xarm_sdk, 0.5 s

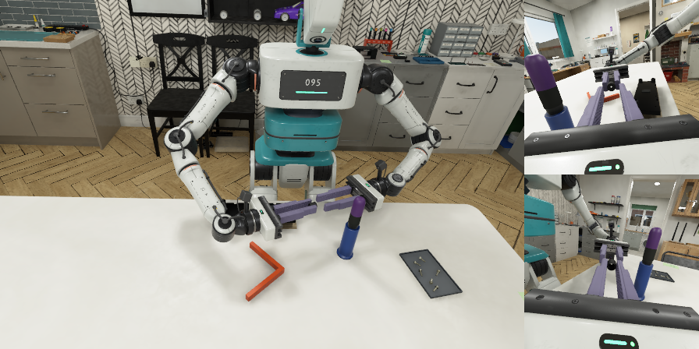R 425 -20 124, -35 94 0, 94 35 0, 19. L 407 26 124, 35 -94 0, -94 -35 0, 33. Base. Camera 1098 -203 718, -81 5 -58, 3 100 4
right.set_servo_cartesian([425.1, -19.9, 123.6, -171.3, -89.8, 101.5])
right.set_gripper_position(126)
left.set_servo_cartesian([407.3, 26.2, 124.1, -118.7, -89.7, -131.1])
left.set_gripper_position(221)
base.move(0.0, 0.0, 0.0)

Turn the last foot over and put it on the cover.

right.set_servo_cartesian([425.0, -19.8, 123.4, -166.2, -89.8, 96.5])
right.set_gripper_position(1)
left.set_servo_cartesian([402.1, 41.5, 123.6, -95.6, -89.7, -154.3])
